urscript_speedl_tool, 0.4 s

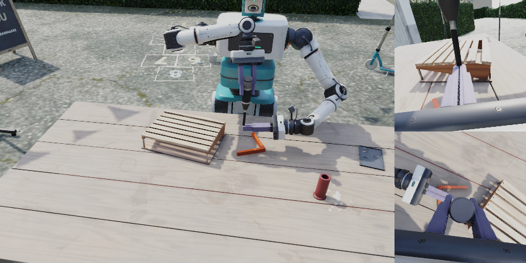R 206 599 1177, 4 94 -34, -99 0 -12, 36. L 214 776 1180, -98 12 15, 15 0 99, 1. Base. Camera 875, 0 56 83, 100 0 0

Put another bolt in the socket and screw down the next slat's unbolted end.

speedl(in_tool([0.001, 0.000, -0.001, 0.00, 0.00, 0.00]), a=5) # right
rq_move(215) # right
speedl(in_tool([0.000, 0.000, -0.002, 0.00, 0.00, 0.00]), a=5) # left
rq_move(223) # left
set_base([0.000, 0.000, 0.000])
